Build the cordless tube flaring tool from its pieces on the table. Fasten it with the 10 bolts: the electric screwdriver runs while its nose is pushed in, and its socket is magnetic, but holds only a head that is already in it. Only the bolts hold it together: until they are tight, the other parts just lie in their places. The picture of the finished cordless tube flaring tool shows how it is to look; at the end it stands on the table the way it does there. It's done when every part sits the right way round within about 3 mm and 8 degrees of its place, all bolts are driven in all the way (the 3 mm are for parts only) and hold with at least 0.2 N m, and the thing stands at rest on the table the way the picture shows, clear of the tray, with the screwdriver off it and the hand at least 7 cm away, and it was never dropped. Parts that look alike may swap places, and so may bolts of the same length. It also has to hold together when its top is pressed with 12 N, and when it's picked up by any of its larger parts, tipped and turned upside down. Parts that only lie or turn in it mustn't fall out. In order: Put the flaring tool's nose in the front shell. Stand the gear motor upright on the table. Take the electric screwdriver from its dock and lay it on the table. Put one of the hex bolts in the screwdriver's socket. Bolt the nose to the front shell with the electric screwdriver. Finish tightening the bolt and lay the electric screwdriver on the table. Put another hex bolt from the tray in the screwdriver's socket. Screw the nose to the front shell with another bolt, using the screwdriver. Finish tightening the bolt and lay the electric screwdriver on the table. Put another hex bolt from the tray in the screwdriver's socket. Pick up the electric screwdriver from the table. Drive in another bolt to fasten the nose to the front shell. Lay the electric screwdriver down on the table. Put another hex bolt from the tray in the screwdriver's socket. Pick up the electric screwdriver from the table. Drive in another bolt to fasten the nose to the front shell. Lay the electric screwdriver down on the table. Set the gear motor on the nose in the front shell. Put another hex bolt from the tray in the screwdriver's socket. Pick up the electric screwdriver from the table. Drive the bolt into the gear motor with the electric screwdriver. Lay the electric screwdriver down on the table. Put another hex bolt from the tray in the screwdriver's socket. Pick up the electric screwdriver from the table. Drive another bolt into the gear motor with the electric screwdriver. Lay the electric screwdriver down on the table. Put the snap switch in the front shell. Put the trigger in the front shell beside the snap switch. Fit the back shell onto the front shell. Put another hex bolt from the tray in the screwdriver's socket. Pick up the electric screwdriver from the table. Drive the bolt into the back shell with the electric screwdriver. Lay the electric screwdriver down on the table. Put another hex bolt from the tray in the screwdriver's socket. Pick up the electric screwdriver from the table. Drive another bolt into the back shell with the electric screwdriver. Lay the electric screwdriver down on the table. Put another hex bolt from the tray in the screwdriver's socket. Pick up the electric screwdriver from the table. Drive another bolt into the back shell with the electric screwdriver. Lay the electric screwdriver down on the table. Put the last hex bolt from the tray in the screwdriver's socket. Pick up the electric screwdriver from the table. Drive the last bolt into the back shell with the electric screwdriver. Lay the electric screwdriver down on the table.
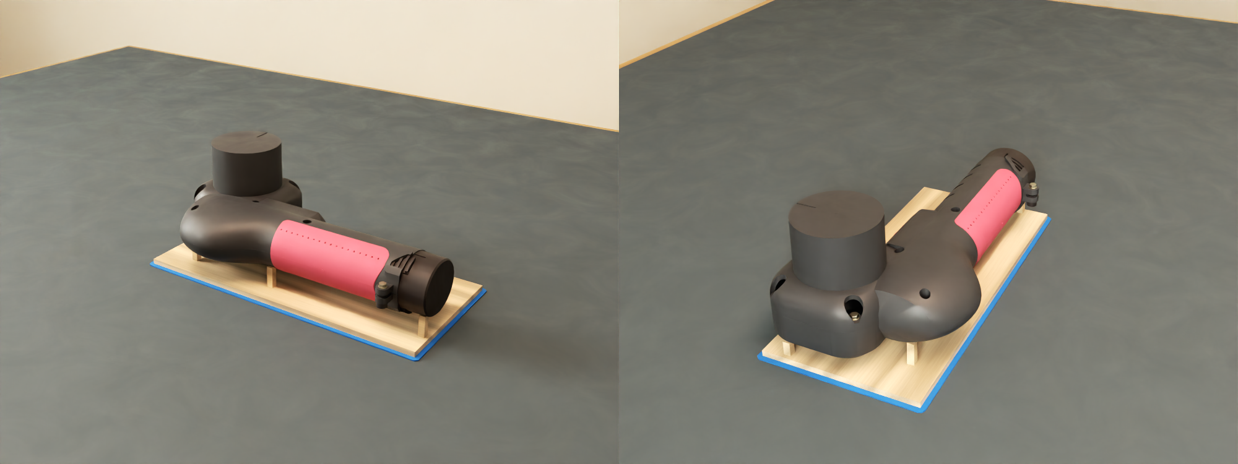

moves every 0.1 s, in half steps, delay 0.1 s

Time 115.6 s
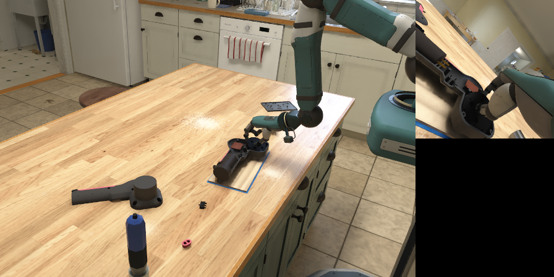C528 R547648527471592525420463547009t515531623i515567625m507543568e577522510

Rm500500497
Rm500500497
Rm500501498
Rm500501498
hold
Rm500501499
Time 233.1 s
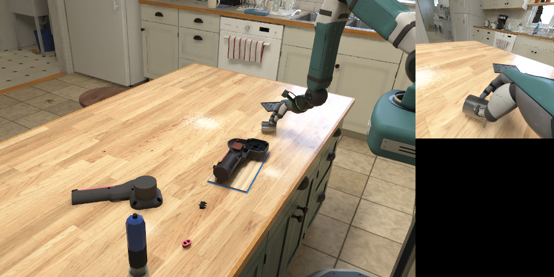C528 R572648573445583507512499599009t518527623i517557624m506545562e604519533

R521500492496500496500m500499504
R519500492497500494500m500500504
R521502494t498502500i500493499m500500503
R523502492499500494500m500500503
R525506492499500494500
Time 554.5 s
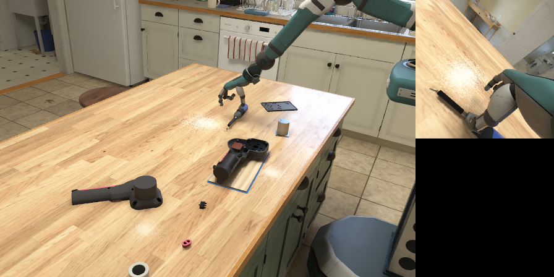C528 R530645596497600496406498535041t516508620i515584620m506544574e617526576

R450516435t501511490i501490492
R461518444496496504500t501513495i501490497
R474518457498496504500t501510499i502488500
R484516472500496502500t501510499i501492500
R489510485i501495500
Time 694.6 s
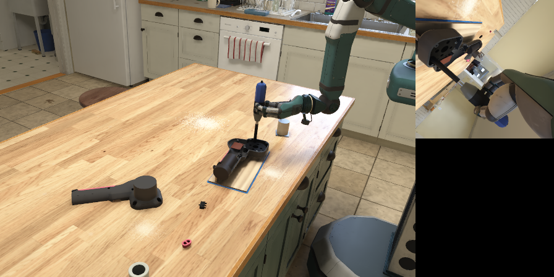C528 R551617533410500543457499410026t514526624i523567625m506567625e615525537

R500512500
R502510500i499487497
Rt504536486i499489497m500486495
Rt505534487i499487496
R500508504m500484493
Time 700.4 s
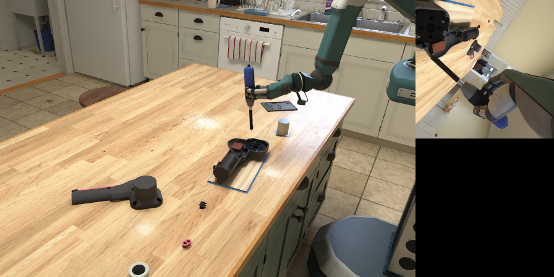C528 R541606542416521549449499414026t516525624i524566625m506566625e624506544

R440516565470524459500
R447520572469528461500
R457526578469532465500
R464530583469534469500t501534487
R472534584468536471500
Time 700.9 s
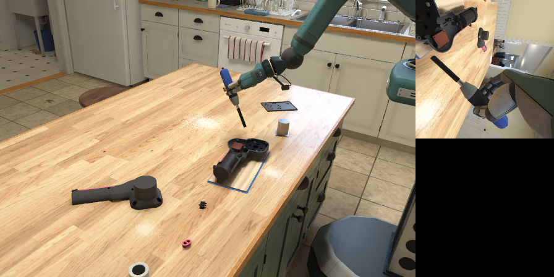C528 R527613559443561555431499428026t515525624i524566625m506566625e625505553

R481538583468538475500
R489540583468540479500
R497540582468540481500
R509536579469542485500
R519532574469544489500
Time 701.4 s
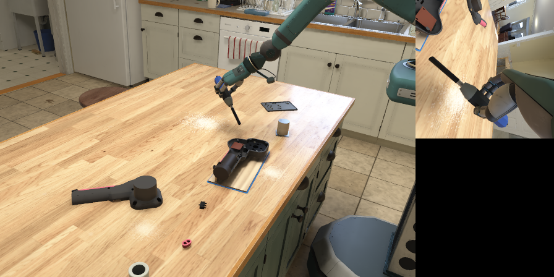C528 R523625580477586546410499456026t514525624i524566625m506566625e620513563

R526532569469544491500
R530536565470544493500
R533538561470546497500
R539538558470546499500
R546538546472546501500m500483493
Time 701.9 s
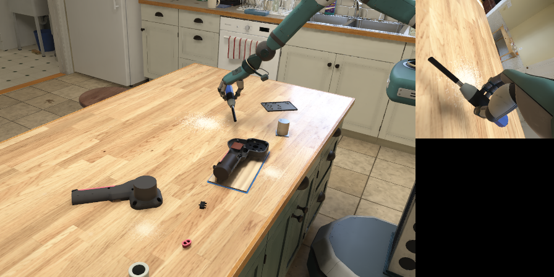C528 R532636598499597522400499499026t514525624i524566625m506566625e619520575

R551542537472546503500
R544556530476540504500
R532574529482532502500t504534487
R518564524490520501500m498483492
R505538514
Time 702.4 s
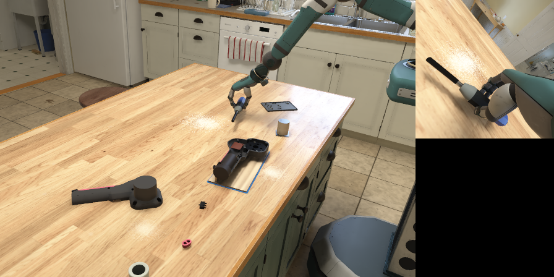C528 R542649605501600502405500532026t514525624i524566625m507566625e618525580

R499516506500502502500
R500508504
R500504504
hold
hold
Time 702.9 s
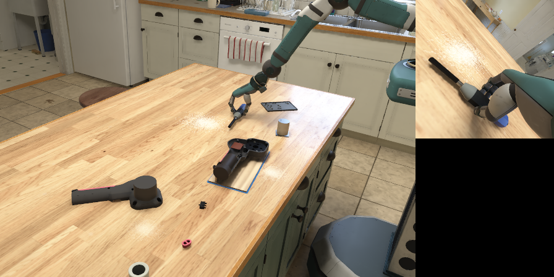C528 R542656607500600500407500536026t514525624i523566625m505566625e617531582

hold
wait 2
R502500500t502523493i499491498m500489496
Rt500506499i500498500m500497499
Rt500498500i500502500m500501500
Rt500496500i500503500m500503500
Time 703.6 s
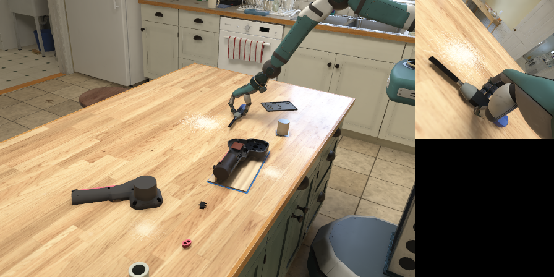C528 R542656607500600500407500536028t514524624i524567625m506567625e617531582

Rt500493500i500507500m500506500
Rt501484499i500517500m500518500
Rt501487500i500513500m500514500
Rt501493500m501509500
hold
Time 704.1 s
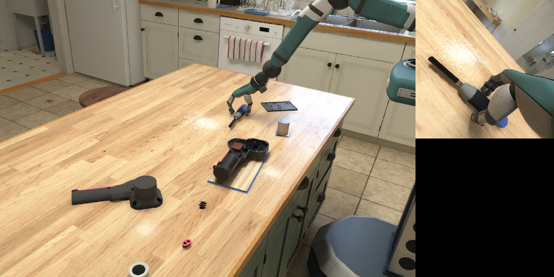C528 R542656607500600500407500536056t515510624i524581625m506582625e617531582

Rt500501500
Rt500501500
hold
R500490500
R500466500
R500446502
R500448502
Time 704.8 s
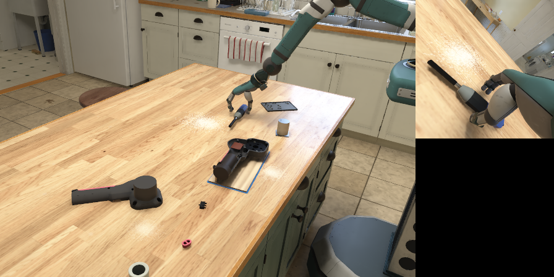C528 R542650607500600501407500536058t515510624i524583625m507583625e619526582

R500464502
R500482500
hold
hold
hold
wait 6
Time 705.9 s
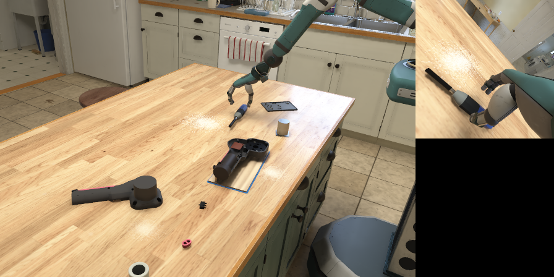C528 R542645608500600500407500536058t515510624i524583625m507583625e620522581

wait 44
Rt500499501i499503501m500497499
Rt500493501i497509501m499483492
Rt500485500i494516500m498467475
Rt500481498i494517498m499466459
Rt501485498i495513498m502478459
Rt500491498i497507498
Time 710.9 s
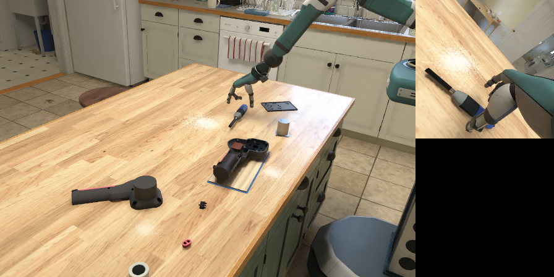C528 R542645608500600500407500536068t515491624i517603625m506545585e620522581

Rm500499491
Rm500500497
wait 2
R502498502
R511488509500502500500
R526478520500506500500t500508501i500495501
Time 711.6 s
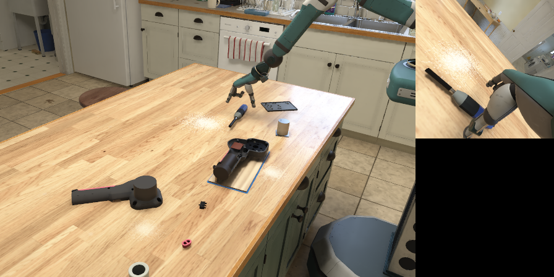C528 R542645608500600500407500536071t515488623i515604624m506544575e621521581

R545478536498512502500t501516500i500487501
R562486548498516502500t500516498i500488501
R571492557498518502500t500513493i500492499
R575494559498520502500t500513485i500492489
R575496559498522502500t501511486i500489484
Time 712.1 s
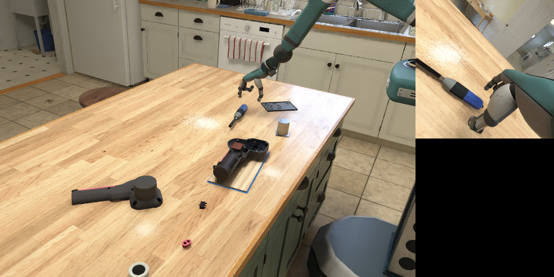C528 R556641618498600499412499547044t515507619i515590625m506544575e628514587

R573496559498522504500t501512490i501490484
R575498555498522504500t501511496i501491491
R580498553498522504500t501514498i501490497
R582498553498524502500t501511499i501490499
R582498553498524502500t500506499i501489499
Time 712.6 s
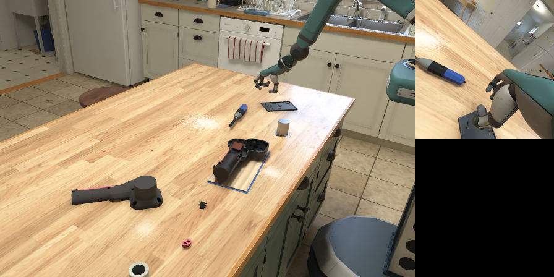C528 R576640632494600498423497564016t517526607i517572608m506544575e636509595

R581496555498524504500i501495500
R579498555498524504500
R566506548498520502500t500497499i501496498m500500499
R551516539500516502500t501505497i502489495m500500497
R536520527500510500500t502513494i503483492
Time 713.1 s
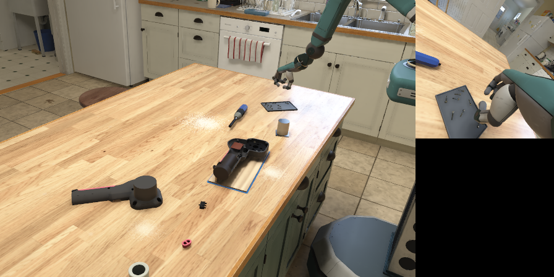C528 R594640644491600497438497578009t517529606i518563607m506543574e643508603

R524520518500506500500t502514494m500500497
R513512509t500497502i498508504m500500502
Ri498511506
hold
Rt500496502
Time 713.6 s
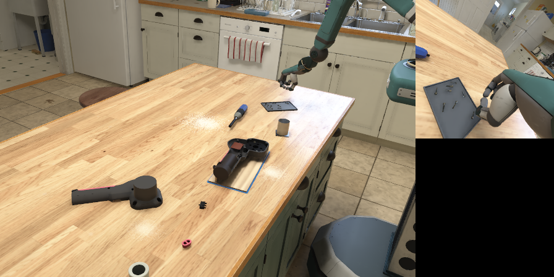C528 R598644647491600497441497581001t518535604i519559606m506543573e644510605

Ri499501500
Rt500499501
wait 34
R498504496t499495501i499505500
R495514490500498500500
R492524479500494498500t499496500
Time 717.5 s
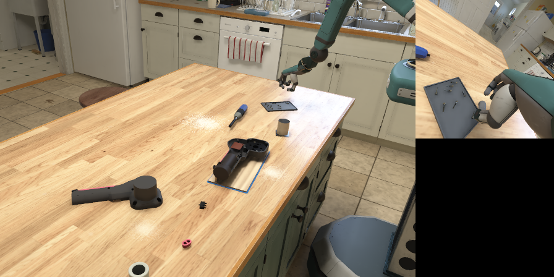C528 R598645646491600497440497580012t517528607i517566608m506543574e643511605

R487534471500492498500
R483538464500490498500
R481540462500488498500
R483540464500490498500
R485542465500490498500
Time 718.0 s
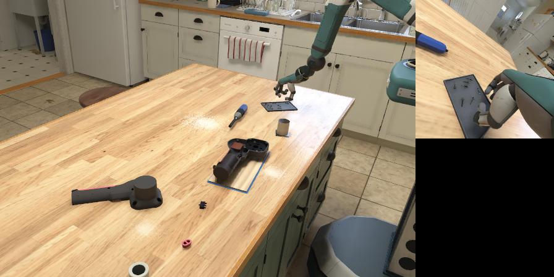C528 R594653639493600497434498575014t517527607i517567608m506543574e638516605

R489540471500492498500
R492532481
R495520491
R498510498
R502504502
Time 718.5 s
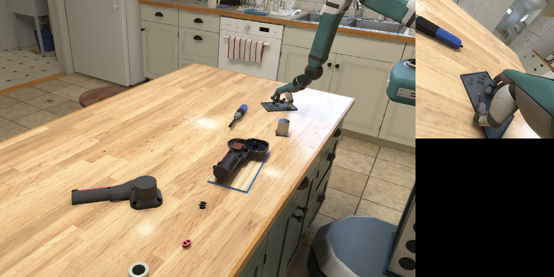C528 R592661634494600496431498572014t517527606i517567608m506543574e633523604

R507504507500502500500
R513504513500504500500
R520504520500506500500t500499500
R524504520500508500500
R529502515
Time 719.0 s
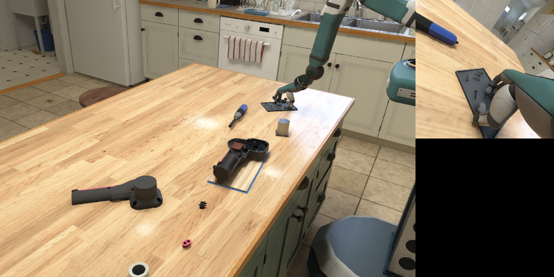C528 R595662637494600496433499574014t517527606i517567608m506543574e635524606

R532500507502506500500
R532498501
R524494498500504500500
R514488497t500500501
R504486500
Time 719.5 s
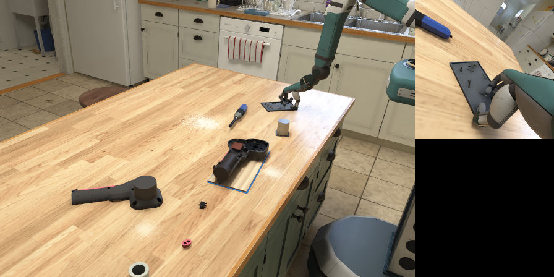C528 R602660638494600497436498577014t517526606i517567608m506543574e638522608

R502488500
R500492502
Rt500500499
R500498500
hold
hold
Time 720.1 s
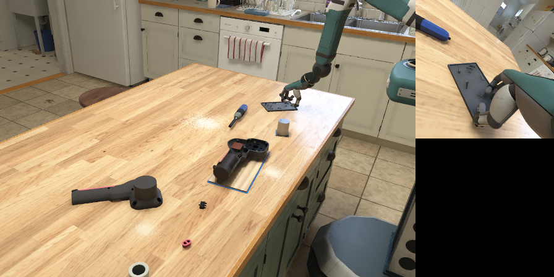C528 R602659638494600497436499577014t517526606i517567608m506543574e638520608

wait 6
R500496504t500505500i500495500
R492476519500502502500
R485452537500506504500
R482436545500508504500t500499500i500499499
R486434543500506502500t501503498i501495497m500500498
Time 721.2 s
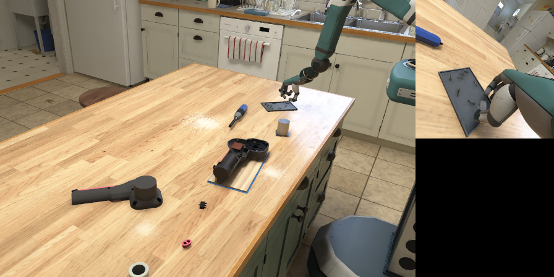C528 R600650644492600497439497579008t517530606i518563608m506543574e642515607

R486452539502504502500t501508496i502491495m500500497
R487474533502504502500t501510496i502490496m500500497
R492490521t500498502i499504503m500500502
Rm500500502
Rm500500502
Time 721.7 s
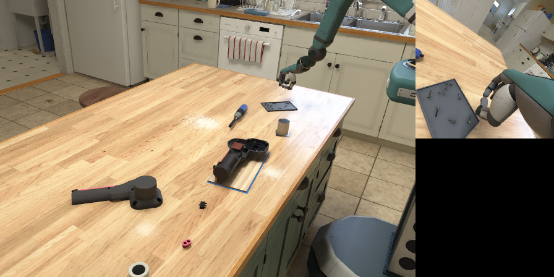C528 R597643651491600498441496581003t518534605i518560607m506543573e644511606

Rm500500501
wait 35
Rt500502500i500498500
R501508494498500500500t500502499i500498499
R501516486498498498500t500504498i501496498m500500497
R502528474498496496500t499500500i500499500m500500499
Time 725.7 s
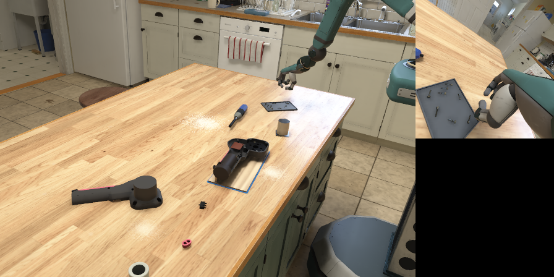C528 R597644650491600498442496581005t518532606i518562608m506543574e644511606

R503534466498494496500m500500501
R504542460496492496500t500499501
R504544460496492496500
R503548466496494496500
R502550472498494496500
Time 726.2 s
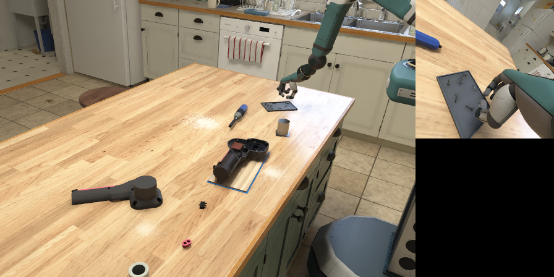C528 R598653642495600495437501578004t518533606i518561608m506543574e640516606

R502540482
R501526492
R500512498
R500508498
hold
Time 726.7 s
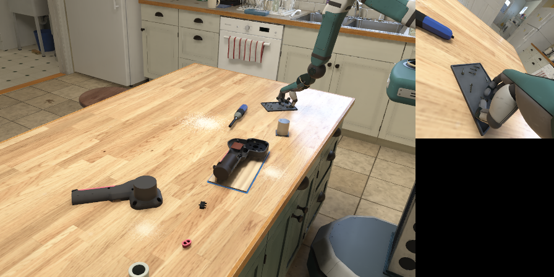C528 R599662638496600494435502576004t518533606i518561608m506543574e637523607

hold
R502504498t500502500i500499501
Rt500505500i501496501
hold
Ri500496500
Ri500496500
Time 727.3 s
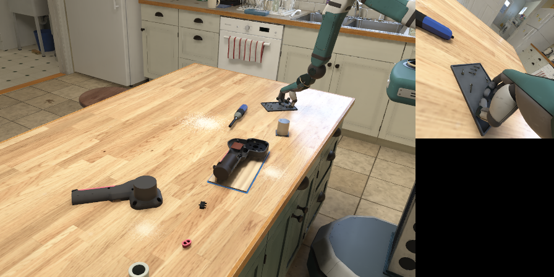C528 R599662638496600494435502576000t518537606i519557607m506543574e636523607

Rt500501500i500496501
Rt500501500i500496501
Rt500503501i500497501
Rt500503500
Rt500499500i500500501
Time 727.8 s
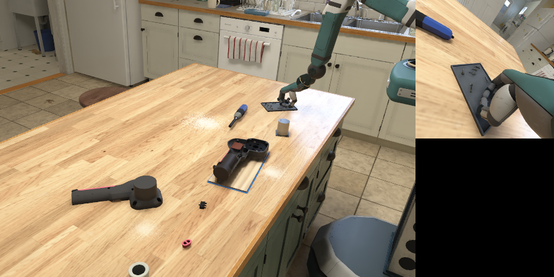C528 R599662638496600494435502576000t518539606i519553607m506543574e636523607

Rt500501498i500498498m500500499
Rt500502498i500497498m500500497
hold
Rm500500497
Rm500500497
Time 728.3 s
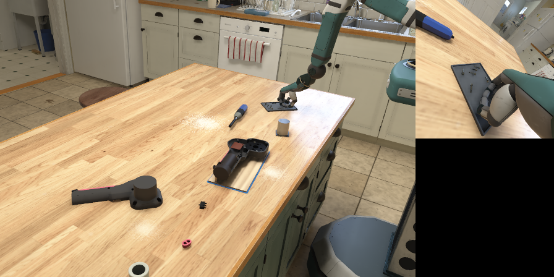C528 R599662638496600494435502576000t518539606i519552607m506543571e636523607

Rm500500497
Rm500500497
Rm500500497
hold
R502502498m500501498
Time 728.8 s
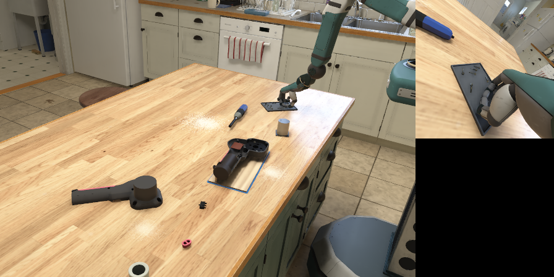C528 R599662638496600494435502576000t518539606i519552607m507543567e636523607

R502500498
R502498498m500501499
R500494500
R500488502
R500484502
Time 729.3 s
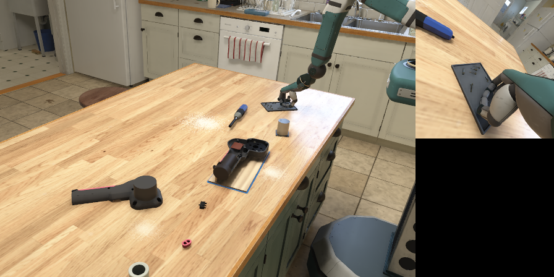C528 R599661638496600494435502576000t518539606i519552607m507544565e637522607

R500484502
hold
hold
hold
hold
hold
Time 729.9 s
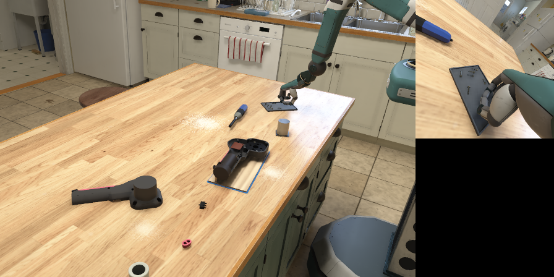C528 R599659638497600494435502576000t518539606i519552607m507544565e638520607

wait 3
R500498498i501496498
R498482498t501504499m500500499
R494460495m500500498
R476458476504492504500i501495497
R450470451507486509500t500504498
R436486432509480511500
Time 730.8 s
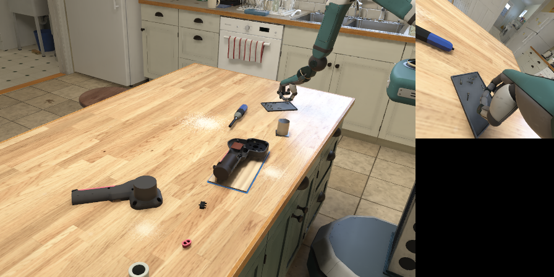C528 R596652635495600496432500574000t518540606i519552608m507545563e638515604

R432494426509478513500
R431500424507478513500
R429504423507480513500
R429504423507480515500
R429502423505480514500
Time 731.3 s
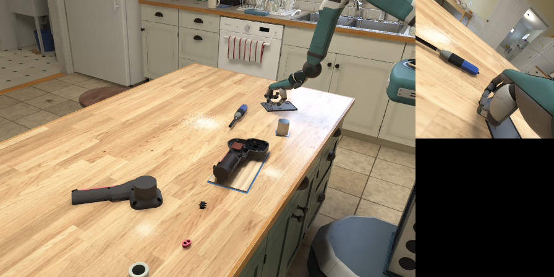C528 R576651615483599501420485558000t518540606i520552608m507544563e627518591

R430500425505480512500
R428498427505480512500
R428496427505482514500
R431498424503482514500
R433498422503482514500
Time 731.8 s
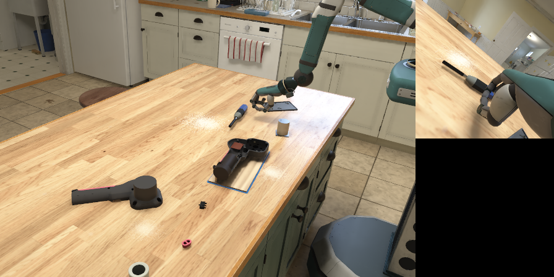C528 R559651599473596502414475544000t518540606i520552608m507544563e620522582

R435500420503482512500
R435502422503482512500
R437504422501484512500
R437500422501484512500
R439498422501484512500
